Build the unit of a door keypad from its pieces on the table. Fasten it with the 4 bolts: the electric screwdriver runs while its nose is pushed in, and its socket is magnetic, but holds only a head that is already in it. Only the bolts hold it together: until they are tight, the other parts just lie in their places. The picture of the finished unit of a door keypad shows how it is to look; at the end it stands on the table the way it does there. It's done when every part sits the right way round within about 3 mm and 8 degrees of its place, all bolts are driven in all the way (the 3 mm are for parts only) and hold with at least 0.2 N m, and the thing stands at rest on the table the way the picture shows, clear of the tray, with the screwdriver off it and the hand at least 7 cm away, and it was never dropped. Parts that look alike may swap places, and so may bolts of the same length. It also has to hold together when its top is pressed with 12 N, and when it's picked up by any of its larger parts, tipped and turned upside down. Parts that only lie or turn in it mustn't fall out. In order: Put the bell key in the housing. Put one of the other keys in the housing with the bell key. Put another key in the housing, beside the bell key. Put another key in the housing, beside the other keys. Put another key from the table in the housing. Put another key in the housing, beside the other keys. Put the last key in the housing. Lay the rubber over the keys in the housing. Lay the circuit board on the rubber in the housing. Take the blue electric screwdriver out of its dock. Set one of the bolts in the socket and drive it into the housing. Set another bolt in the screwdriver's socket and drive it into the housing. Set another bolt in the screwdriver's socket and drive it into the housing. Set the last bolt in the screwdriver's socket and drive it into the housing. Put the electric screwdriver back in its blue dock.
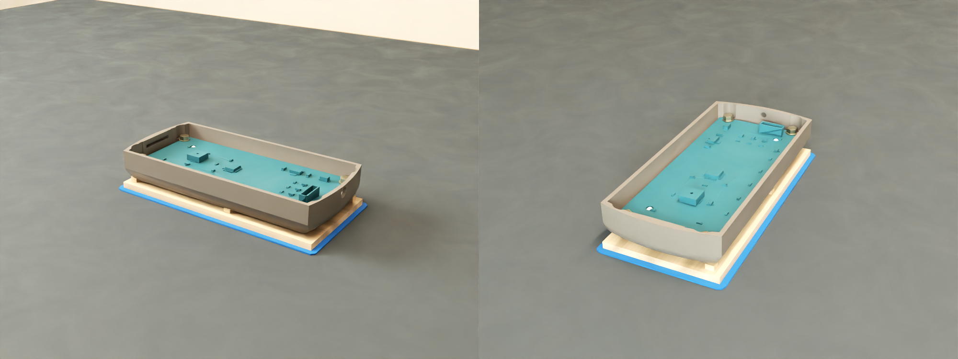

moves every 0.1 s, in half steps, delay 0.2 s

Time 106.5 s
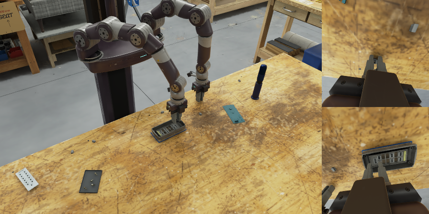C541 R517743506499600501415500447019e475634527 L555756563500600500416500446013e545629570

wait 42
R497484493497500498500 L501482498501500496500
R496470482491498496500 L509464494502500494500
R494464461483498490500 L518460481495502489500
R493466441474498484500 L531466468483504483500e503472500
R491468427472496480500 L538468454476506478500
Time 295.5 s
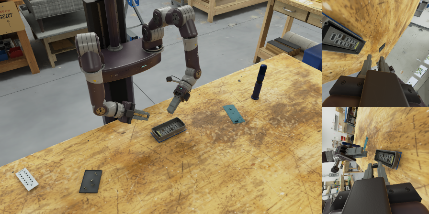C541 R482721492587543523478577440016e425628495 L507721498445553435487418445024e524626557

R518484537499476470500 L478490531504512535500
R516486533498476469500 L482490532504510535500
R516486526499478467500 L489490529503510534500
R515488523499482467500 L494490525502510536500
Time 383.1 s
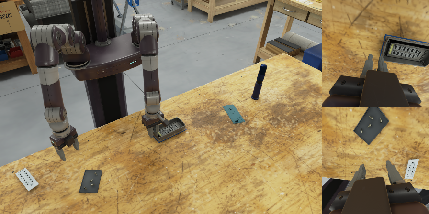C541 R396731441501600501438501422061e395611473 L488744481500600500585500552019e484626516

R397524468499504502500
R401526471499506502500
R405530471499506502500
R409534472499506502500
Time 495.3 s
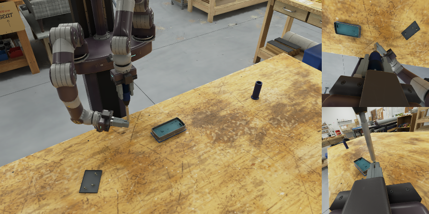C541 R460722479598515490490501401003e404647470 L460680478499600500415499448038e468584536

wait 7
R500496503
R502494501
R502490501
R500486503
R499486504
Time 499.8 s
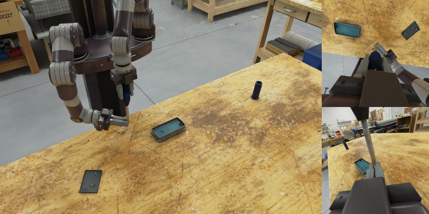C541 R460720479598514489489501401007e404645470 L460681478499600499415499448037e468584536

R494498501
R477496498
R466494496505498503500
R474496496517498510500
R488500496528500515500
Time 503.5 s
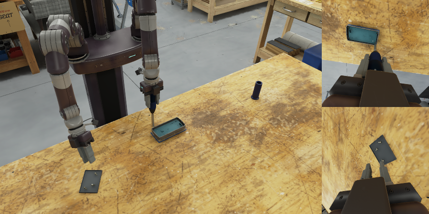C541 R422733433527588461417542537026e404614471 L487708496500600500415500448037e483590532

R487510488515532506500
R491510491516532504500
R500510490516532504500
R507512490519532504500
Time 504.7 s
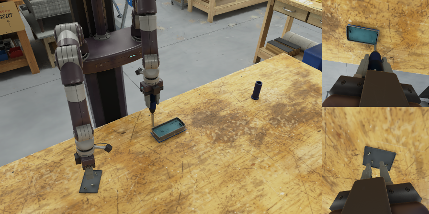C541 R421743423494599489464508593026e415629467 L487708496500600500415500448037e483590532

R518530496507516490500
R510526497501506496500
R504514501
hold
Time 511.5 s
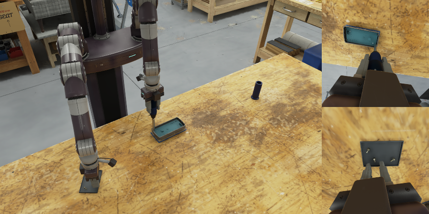C541 R428752420500600501486499599026e415644466 L488716495501600500415501448037e484596527

hold
hold
hold
hold
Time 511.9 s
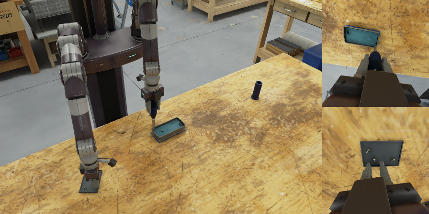C541 R428752420500600501486499599026e415644466 L488716495501600500415501448037e484597527

hold
L500510503
hold
L499510504
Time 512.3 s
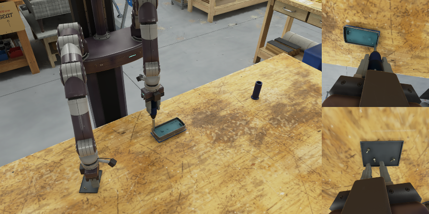C541 R428752420500600501486499599026e415644466 L488716495501600500415501448037e484597527

hold
L500510503
L500510503
hold
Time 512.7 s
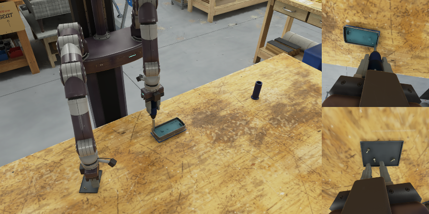C541 R428752420500600501486499599026e415644466 L488716496501600500415501448037e484597527

hold
L500512503
hold
L500510503
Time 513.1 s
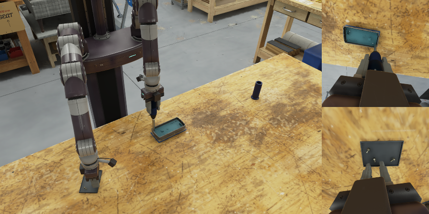C541 R428752420500600501486499599026e415644466 L488716495501600500415501448037e484597527

hold
hold
L499510504
hold
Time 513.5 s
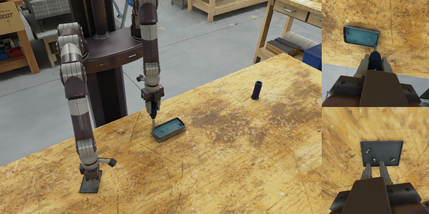C541 R428752420500600501486499599026e415644466 L488716495501600500415501448037e484597527

hold
L500510503
hold
hold
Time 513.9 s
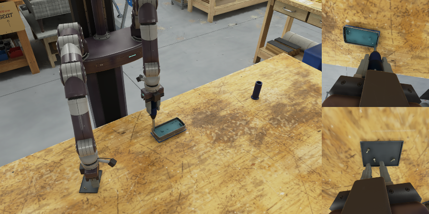C541 R428752420500600501486499599026e415644466 L488717496501600500415501448037e484597527

Le500516507
hold
hold
hold
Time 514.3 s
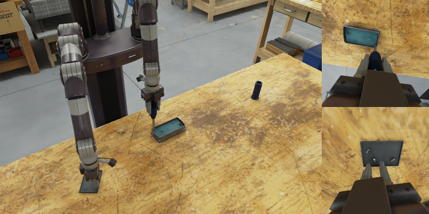C541 R428752420500600501486499599026e415644466 L488717495501600500415501448037e484598528

hold
L500504503
L500498503
L500496503
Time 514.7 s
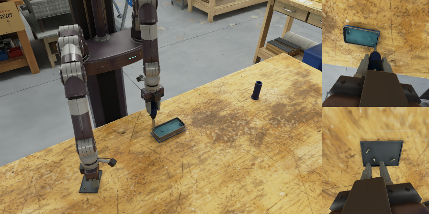C541 R428752420500600501486499599026e415644466 L488717495501600500415501448037e483598528

L499500504
L499504504
L500508503
L500510503
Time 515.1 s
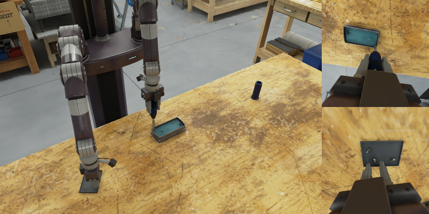C541 R428752420500600501486499599026e415644466 L488716496501600500415500448037e483597529

L499512504
hold
hold
L500510503
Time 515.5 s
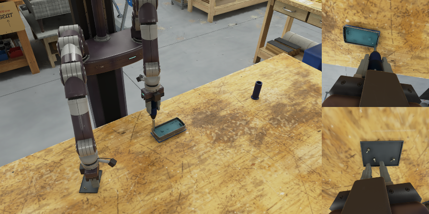C541 R428752420500600501486499599026e415644466 L488717496501600500415500447037e483598529

hold
hold
hold
hold
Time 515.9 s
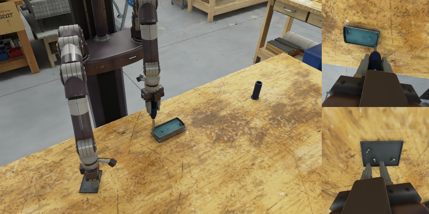C541 R428752420500600501486499599026e415644466 L488717496501600500415500448037e483598528

hold
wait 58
R500498503500500500484
R500500503501500496500
R499502502501500488500
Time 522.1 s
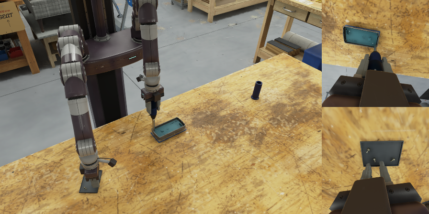C541 R428752420500600501486499599026e415644466 L488717496501600500415501448037e483598529

R497504500502500484500
R497506500501502481500
R500506500502500484500
R500504500500500490500
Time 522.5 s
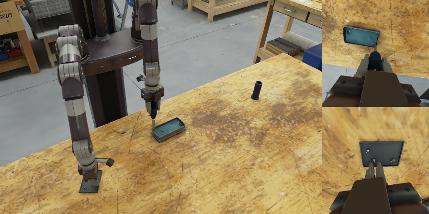C541 R428753420507600502486499599010e412645465 L488717496501600500415500448037e483598529

R502504501499500494500
R502506504 L499510504
R500506503
R502504501
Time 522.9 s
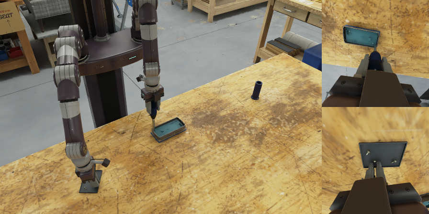C541 R427754420515599502486500599010e409646465 L488717496501600500415501448037e483598528

R502504501
R502504501500500500491
R500498503 L502496501
R500498503
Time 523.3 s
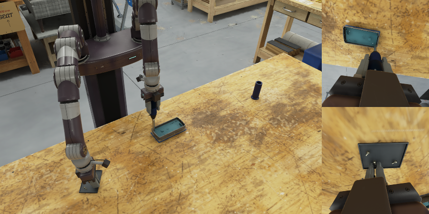C541 R428755420516599502486500599009e409647465 L488717496501600500415501448037e483598528

hold
L499502504498500499500
hold
L500502503
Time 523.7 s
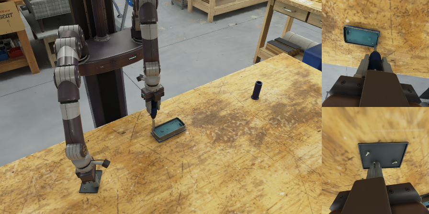C541 R428755420516599503486499599003e409647465 L488716495500600500415500448037e483597529

hold
hold
hold
hold
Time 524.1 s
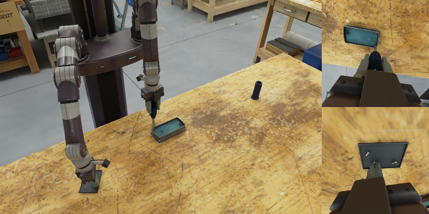C541 R428755420516599503486500599003e409647465 L488716496501600500415501448037e483597529

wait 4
R498488503499500509500 L500498503
R494472505498500523500 L500490503
R486462510495494528500 L500480503
R475460514491484526500 L500468503
R466462523488476521500 L493458500
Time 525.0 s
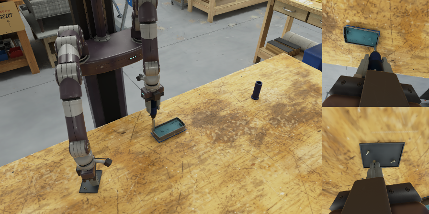C541 R427753420509600502486499599003e411644465 L488716496501600500415501448037e483597529

R465466529485470514500 L482446494
R465468532484468508500 L467436484
R467468533486468502500 L451428472
R472470532487466498500 L438426463
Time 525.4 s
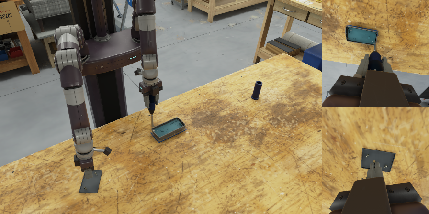C541 R419745424494599491467507594003e413631467 L486706494501600500415501448037e481591533

R477474528486466495500 L430428457
R481478526487468493500 L427432458499500502500
R485480521486468495500 L430438460
R493482520484466496500 L441446465
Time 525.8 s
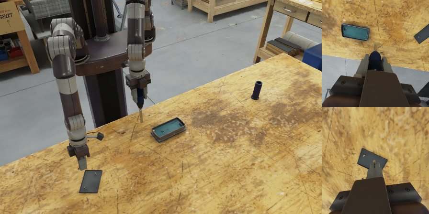C541 R414739430499598480447516583003e409620471 L474692487501600500415501448037e474586537

R500484520482468497500 L457458477
R507486517484468496500e486496522 L477474488
R514488518485468497500 L491488496499500502500e498502496
R521488515486466495500
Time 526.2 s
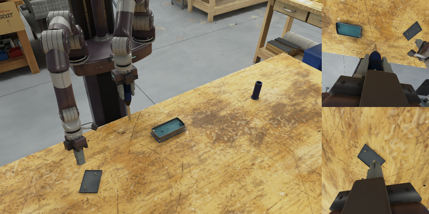C541 R412735434510595469428528563003e404616475 L461681479501600500415501448037e468586537

R525488506487466493500
R526492504490466493500
R529488504490464493500
R530488509490464493500
